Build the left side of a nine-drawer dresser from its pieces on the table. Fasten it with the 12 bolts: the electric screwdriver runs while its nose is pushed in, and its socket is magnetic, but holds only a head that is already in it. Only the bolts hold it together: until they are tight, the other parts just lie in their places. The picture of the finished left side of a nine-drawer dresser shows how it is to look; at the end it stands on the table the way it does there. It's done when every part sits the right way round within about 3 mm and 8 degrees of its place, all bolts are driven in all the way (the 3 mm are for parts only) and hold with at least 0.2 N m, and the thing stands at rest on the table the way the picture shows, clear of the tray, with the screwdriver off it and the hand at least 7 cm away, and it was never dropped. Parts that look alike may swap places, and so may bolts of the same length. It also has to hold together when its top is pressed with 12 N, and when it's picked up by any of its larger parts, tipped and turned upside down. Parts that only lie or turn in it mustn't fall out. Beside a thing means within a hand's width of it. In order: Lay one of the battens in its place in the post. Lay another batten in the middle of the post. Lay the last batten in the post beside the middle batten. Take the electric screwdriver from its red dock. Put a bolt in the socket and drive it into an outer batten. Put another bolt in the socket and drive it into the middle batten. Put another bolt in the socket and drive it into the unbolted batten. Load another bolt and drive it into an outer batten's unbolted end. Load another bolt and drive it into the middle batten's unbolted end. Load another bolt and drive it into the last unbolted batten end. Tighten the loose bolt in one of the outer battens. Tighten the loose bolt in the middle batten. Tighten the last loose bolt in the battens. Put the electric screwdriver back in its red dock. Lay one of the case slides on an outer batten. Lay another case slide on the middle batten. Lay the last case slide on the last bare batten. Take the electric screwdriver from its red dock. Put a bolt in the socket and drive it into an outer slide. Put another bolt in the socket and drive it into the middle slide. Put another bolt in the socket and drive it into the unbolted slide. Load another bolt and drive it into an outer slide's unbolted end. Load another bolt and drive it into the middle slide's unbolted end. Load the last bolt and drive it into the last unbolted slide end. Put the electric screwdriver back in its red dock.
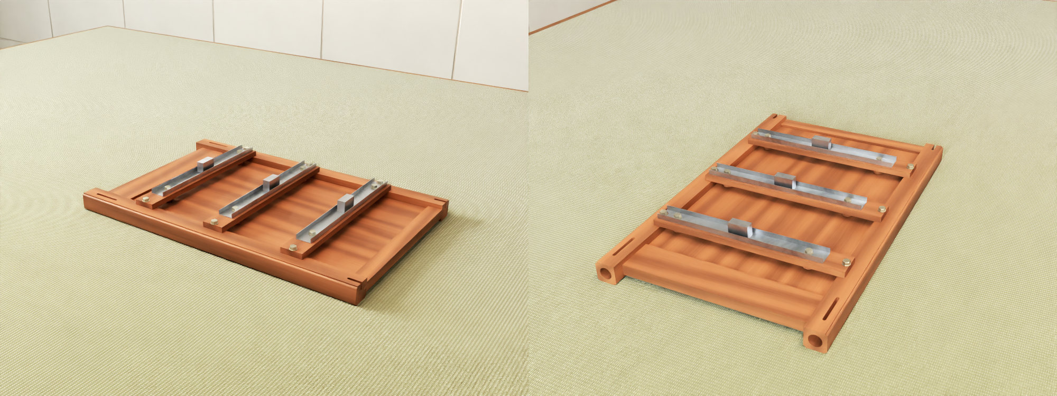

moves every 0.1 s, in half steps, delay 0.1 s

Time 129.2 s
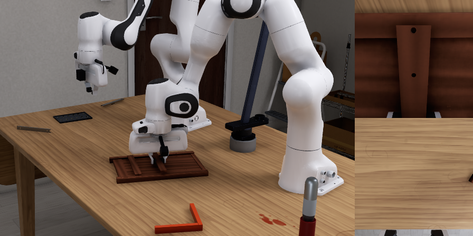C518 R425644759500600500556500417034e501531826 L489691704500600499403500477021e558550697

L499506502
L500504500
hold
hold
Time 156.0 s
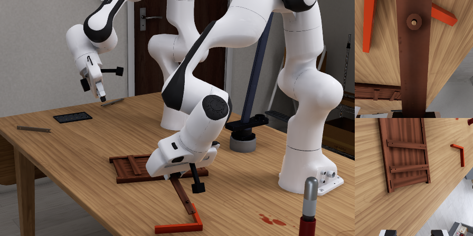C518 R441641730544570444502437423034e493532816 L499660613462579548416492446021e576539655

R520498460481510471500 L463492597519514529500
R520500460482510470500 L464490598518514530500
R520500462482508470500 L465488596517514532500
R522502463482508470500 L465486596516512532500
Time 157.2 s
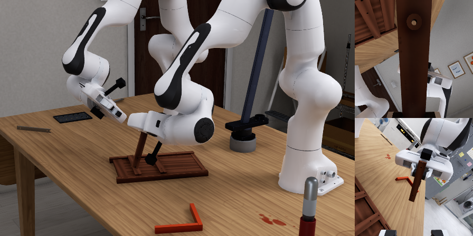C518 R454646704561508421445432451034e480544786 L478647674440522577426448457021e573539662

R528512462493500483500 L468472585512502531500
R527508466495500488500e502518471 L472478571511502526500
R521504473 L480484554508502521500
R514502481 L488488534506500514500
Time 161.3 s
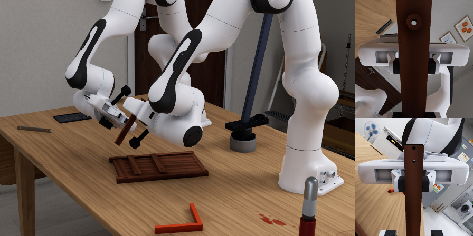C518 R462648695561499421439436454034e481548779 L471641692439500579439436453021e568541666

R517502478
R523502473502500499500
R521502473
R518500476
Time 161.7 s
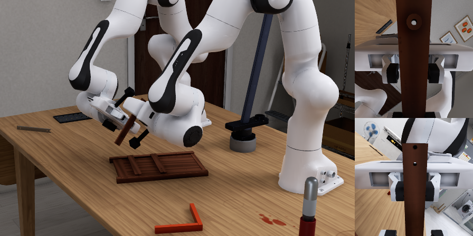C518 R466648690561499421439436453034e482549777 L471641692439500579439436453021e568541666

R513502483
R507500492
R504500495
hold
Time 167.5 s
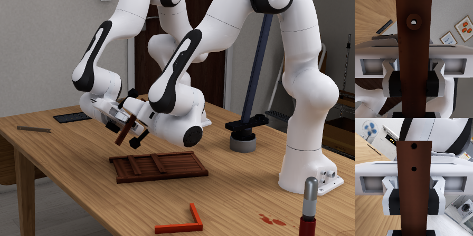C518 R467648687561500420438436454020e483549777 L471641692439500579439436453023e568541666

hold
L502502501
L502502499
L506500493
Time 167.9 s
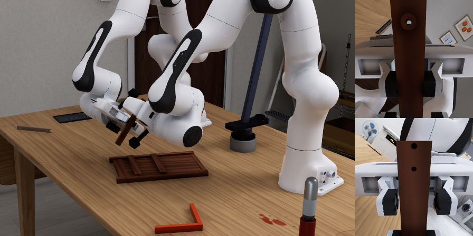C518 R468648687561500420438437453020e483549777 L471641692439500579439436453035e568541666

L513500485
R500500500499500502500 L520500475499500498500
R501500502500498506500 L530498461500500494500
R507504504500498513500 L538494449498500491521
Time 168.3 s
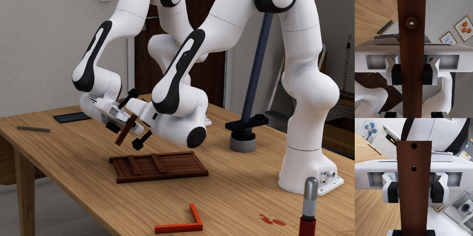C518 R468648687561501421440435453020e483549777 L475640687438502579438437453035e571539665

R512508508499498523500 L547486439496500486500
R518514510501498532500 L555480433496500478500
R525518514502496542500 L559474430496498472500
R530524517502492551500 L560474430495496469500
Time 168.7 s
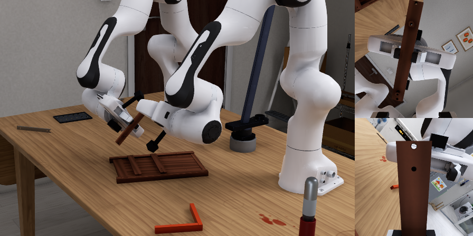C518 R472651689561514422457423452020e487545780 L487637673439513578430446453056e584534664

R534526519502490555500 L562474431493496467500
R534526519502488557500 L564476432492496464500
R534524519504484557500 L562478431492494464500
R534524519504482556500 L560484430491494466500
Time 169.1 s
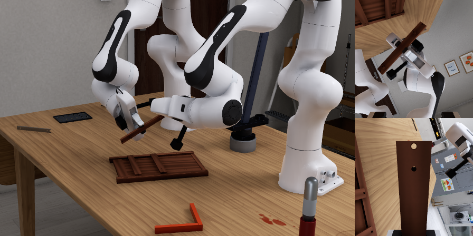C518 R479657694557540428497413450020e493541786 L500631658441532574420463452056e601531667

R534524519505478554500 L562490431491492466500
R534526520505476554500 L562492431491490466500
R534526520507474552500 L560496430491490466500
R534528520508472550500 L559500430489490466500
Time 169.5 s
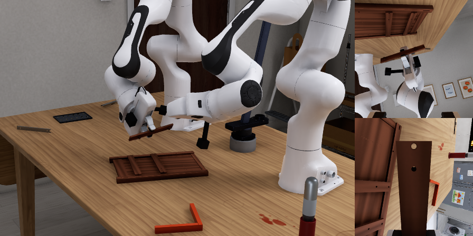C518 R485662698548563439539422451020e499538789 L513630643446550568417481448056e612531671

R535526521508468548500 L559500428489488467500
R535526523511466547500 L559502430489486467500
R537524522512464545500 L561502428489484467500
R535524521513462541500 L563502429488484469500
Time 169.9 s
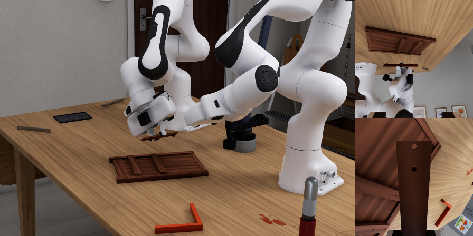C518 R493667703536582455574446461020e504538789 L526630628454566559420497440056e616531675

R535522521515460540500 L565500430488484469500
R534520520516460538500 L564502432488484469500
R534518519516458536500e530502497 L563502429488482471500
R534520520519456535500 L564502427486480471500
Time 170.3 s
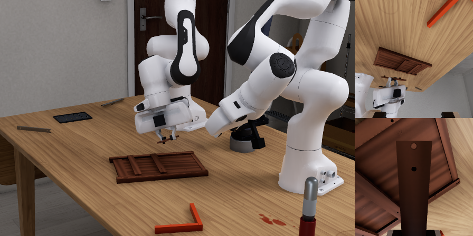C518 R500672707522594474595473483020e509538789 L540630613462579548429508430056e618531677

R533524522520456531500 L565502428486480471500
R531528522521458527500 L565500430485480473500
R526532518518464522500 L565498430485480475500
R521534515516470517500 L563498429483478474500
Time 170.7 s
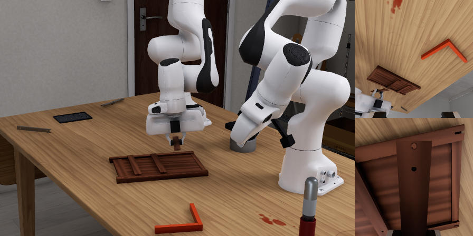C518 R506677712506600493599495511020e515540786 L554630598472590535443514419056e617531677

R516532511511478512500 L562494427483478474500
R510528507508484509500 L561490428482478476500
R505522504 L561488428482478478500
R504514501 L561486428482478478500
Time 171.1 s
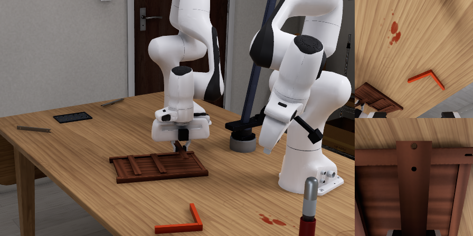C518 R508684713500600500597500523020e519543782 L567629583484597519460511409056e615531677

L560490430482478478500
R500500500 L557492434481478480500
L551494442482480484500
L539494453485486487500
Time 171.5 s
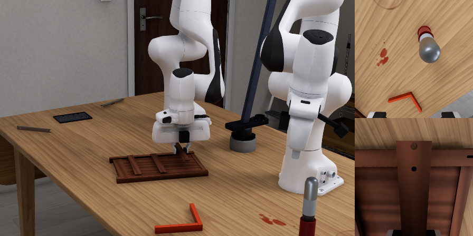C518 R509684713500600500597500523020e519543781 L580627570495600505476504403056e613531674

L526496468490490491500
L515496479493494494500
L507496490
hold
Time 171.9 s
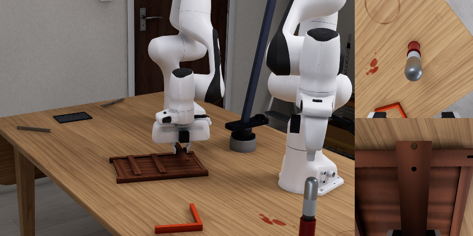C518 R509684713500600500597500523020e519543781 L584626565500600501481500402056e612531673

hold
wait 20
R501502498
R502506494
R501514490
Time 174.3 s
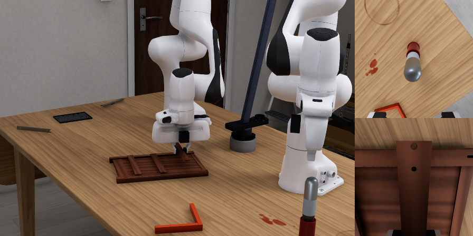C518 R509684713500600500597500523020e519544781 L584626565500600500481500402056e612531673

R502520486500498500500
R502522486
R504522487
R502518492
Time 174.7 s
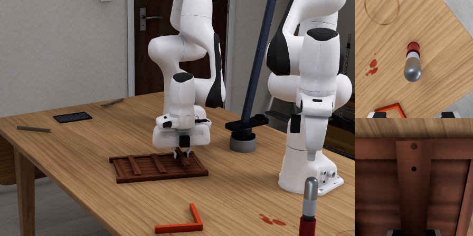C518 R509689710500600500597500524020e521547776 L584626565500600500481500402056e612531673

R499514496
R499508496
hold
R500502500
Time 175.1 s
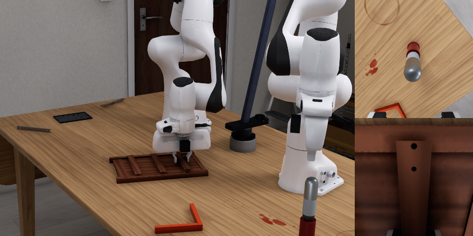C518 R509691709500600500597500524020e521549774 L584626565500600500481500402056e612531673

hold
hold
hold
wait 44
R500500500501500498515
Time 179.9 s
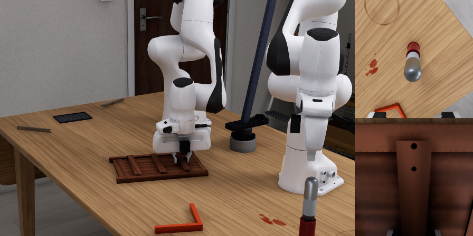C518 R509692709500600500597500524020e521549774 L584626565500600500481500402056e612531673

R500500500501500498509
hold
hold
R500498500
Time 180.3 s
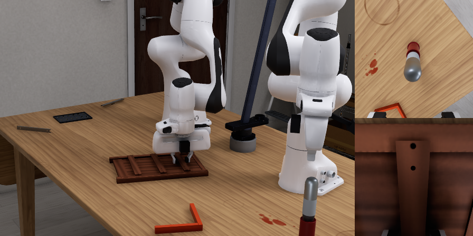C518 R509692709501600500597499523029e520549773 L584626565500600500481500402056e612531673

R500496500
R500490500
R498480499
R492468500500498500482
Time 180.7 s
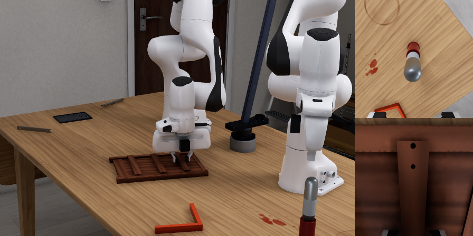C518 R509689709501600500597499524029e520547775 L584626565500600500481500402056e612531673

R480458498
R464454495500498500500e486476533
R444452500500498500500
R426454503500496500500
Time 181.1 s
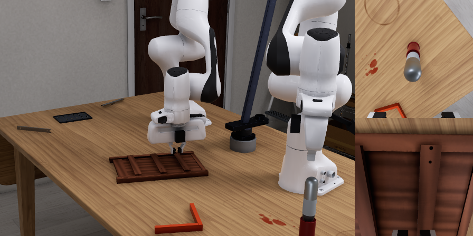C518 R502680709501600500597499526011e516542782 L584626565500600500481500402056e612531673

R410460507500496500500
R405468509500496500500
R404474515502496501500
R404478521502496501500
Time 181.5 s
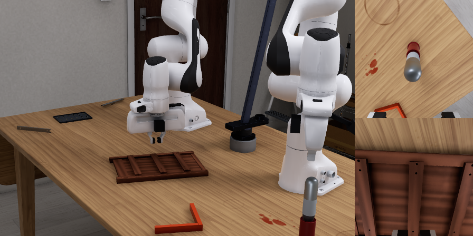C518 R482672711501600500596499529011e508539787 L584626565500600500481500402056e612531673

R402480527499496502500
R402484533
R403488538500498500500
R406492543500498500500
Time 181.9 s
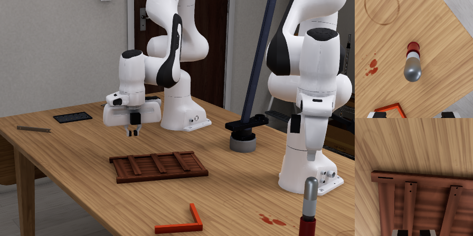C518 R461669718501600499595500532011e501537791 L584626565500600500481500402056e612531673

R408496548500498500500
R411500555502496501500e482500503
R411504561
R412504564499498502500
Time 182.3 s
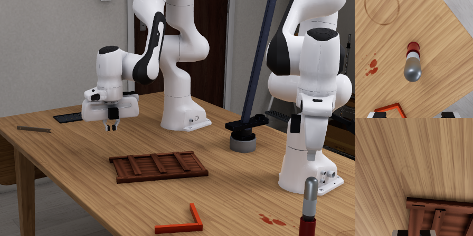C518 R442669729501600500594499535011e496537792 L584626565500600500481500402056e612531673

R413504566499498502500
R417502567
R420500572502498501500
R423498575500498500500
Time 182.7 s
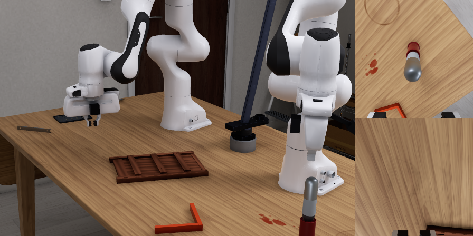C518 R424669744501600500593500537011e491538793 L584626565500600500481500402056e612531673

R426498580500498500500
R429498585500498500500
R436498589499498502500e480502511
R445498594501498502500
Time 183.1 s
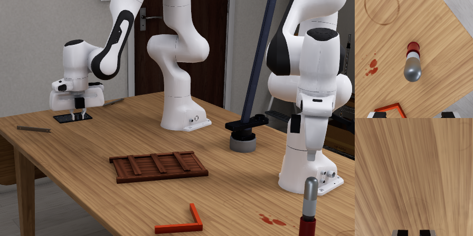C518 R408668762501600499592500539011e485538796 L584626565500600500481500402056e612531673

R450500596502498501500
R454500597500498500500
R463502597500496500500
R466504599
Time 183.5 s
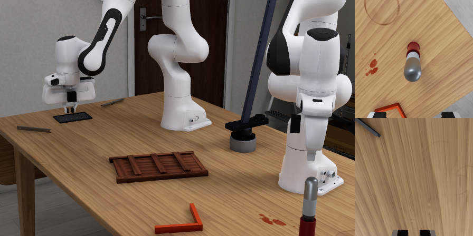C518 R399669783501600499591500541011e481538800 L584626565500600500481500402056e612531673

R468506599502498501500
R472510602502498501500e478506504
R478514602499496502500
R484518602499496502500
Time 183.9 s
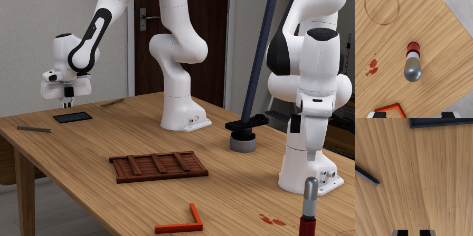C518 R393671804500600499590500544011e476539803 L584626565500600500481500402056e612531673

R489522601502496501500
R491524600502496501500
R496526599500496500500
R499526594500496500500e464518510
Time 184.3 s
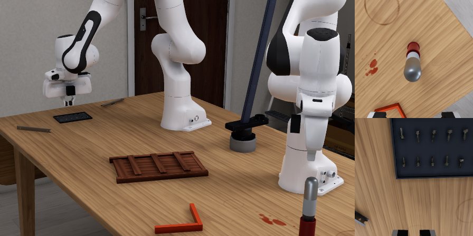C518 R391676826500600499588500547011e468542805 L584626565500600500481500402056e612531673

R502524578
R503520559502498501500
R502512542
R502508528
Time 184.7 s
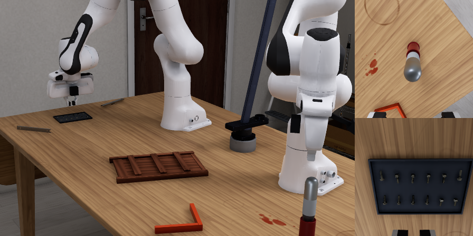C518 R391680839500600500587500549011e463545807 L584626565500600500481500402056e612531673

R500502513500500500500
hold
hold
hold
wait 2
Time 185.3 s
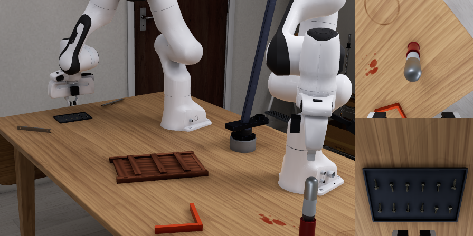C518 R391680841500600500587500549011e462545808 L584626565500600500481500402056e612531673

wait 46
R499502502 L500504500
R500504506 L502510501
R500510513 L504522499
R503518518500502500500 L507534498
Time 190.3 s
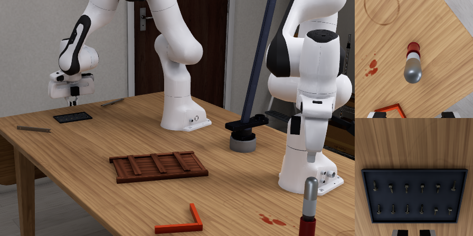C518 R391681842500600500587500549011e461546808 L584628565500600500481500402056e611531672

R504524520 L506548500499500498500
R503524520500502500500 L506556500
R502522515 L506558502
R501516511 L506554502
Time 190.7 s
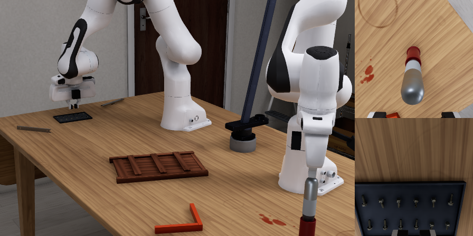C518 R392686846501600500588500548011e456549809 L586639565501600500481500402056e609531666

R500510506 L503550503
L504546501
L502538501
L502528501
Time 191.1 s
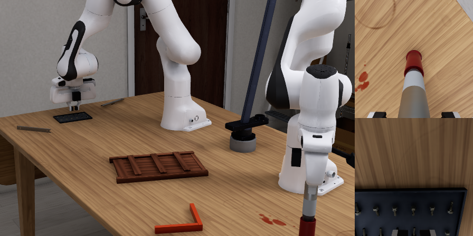C518 R392688847500600500588500548011e455550809 L586649565501600500481500402056e606532660

L500516500
L500508500
hold
L500502500
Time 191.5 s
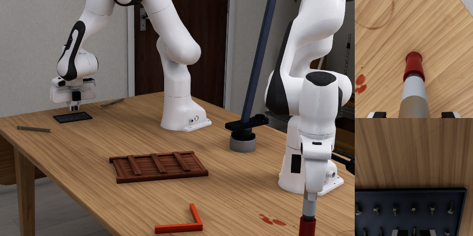C518 R392688847500600500588500548011e455550809 L586651565501600500481500402056e606532659

L500500500501500498460
L500500500501500498460
L500500500500500500460
L500500500500500500460
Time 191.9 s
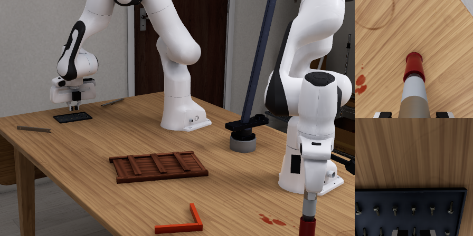C518 R392688847500600500588500548011e455550809 L586652565502600500481500402033e605532659

L500500500500500500468
hold
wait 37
R500504500 L500498500
R500510500500498500500 L500496500
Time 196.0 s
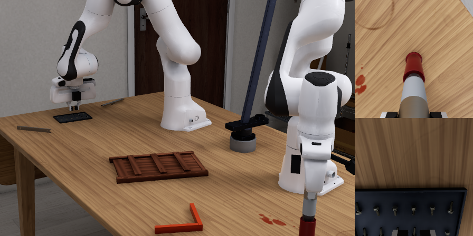C518 R392688847500600500588500548011e455550809 L586652565502600500481500402032e605532659

R502518501500496500500 L500488500
R502524501500494500500 L500480500
R502524499 L500466500
R501518498e487512496 L500456500
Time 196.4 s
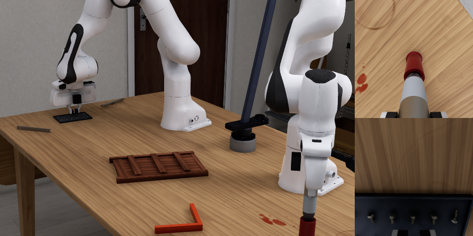C518 R392692847501600500586500551011e452552810 L586648565502600500481501402032e607531661

R500512500 L499446498
R501510498 L496442499
R500506500 L496438499
R500504500500498500500 L498436499
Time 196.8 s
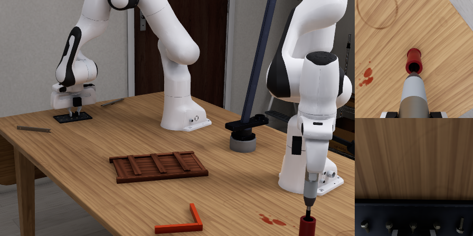C518 R392694847500600500586500551011e450554809 L586636565502600500481500402032e610531668

R500502500 L498438499
R500504500 L499440498
L499448498
L499458498e497500516
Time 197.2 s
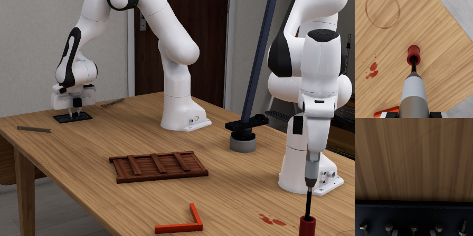C518 R392694847500600500586500552011e450554809 L586624564501600500481500402032e613531674

R500504500 L499514502e497500495
L501530502
hold
R500500500
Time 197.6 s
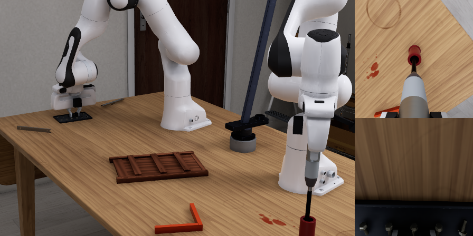C518 R392695847500600500586500552011e450554809 L586626565501600500481500402032e612531673

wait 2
L500498500
L502494499
L504486501
L501474502
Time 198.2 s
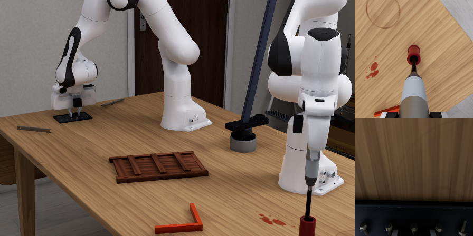C518 R392695847500600500586500552011e450554809 L586625565502600500481500402032e613531674

R500500500500500500489 L499468502
L500474500
L500486500
hold
